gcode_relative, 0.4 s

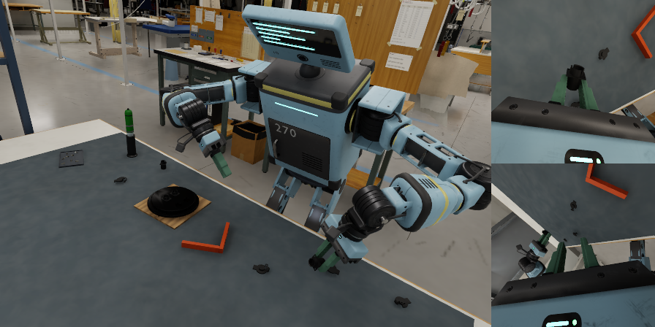R 474 -34 1003, 0 70 -72, -49 -63 -61, 29. L 496 316 899, 15 -32 -93, -51 -83 21, 23. Base. Camera 1098 475 1466, -72 -51 -47, -61 78 10

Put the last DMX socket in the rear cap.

T1 G91 G1 X-0.7 Y6.6 Z-5.6 A0.4 B0.3 C-0.1 S28.8
T2 G91 G1 X-4.7 Y-83.4 Z16.5 A-2.5 B-9.9 C-15.1 S0.4
